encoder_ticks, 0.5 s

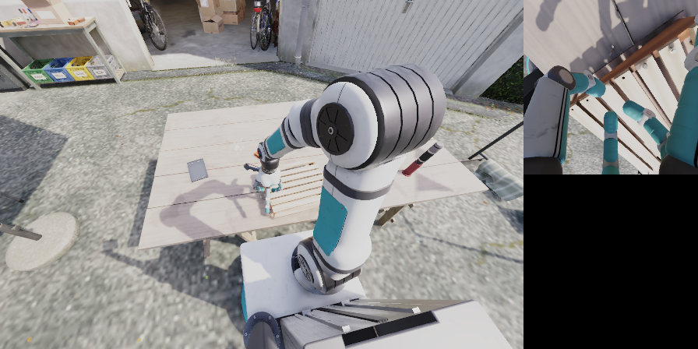R joints -11 10 136 0 34 97, 411 69 882, 0 0 -100, 8 -100 0, 31, tips 0 -23 139, 112 -37 129, 14 19 140, -14 19 140, -112 -36 130. Torso joints 637. Base. Head -11 55. Camera 13 174 1573, 57 -11 -82, -18 -98 0
1922,2156,3596,2049,2439,3146,31,0,-23,139,112,-37,129,14,19,140,-14,19,140,-112,-36,130,637,0,0,2048,1927,2670

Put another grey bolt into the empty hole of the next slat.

1922,2156,3596,2049,2440,3146,158,0,-90,147,112,-37,129,53,72,147,-53,72,147,-113,-37,129,637,0,0,2048,1927,2670
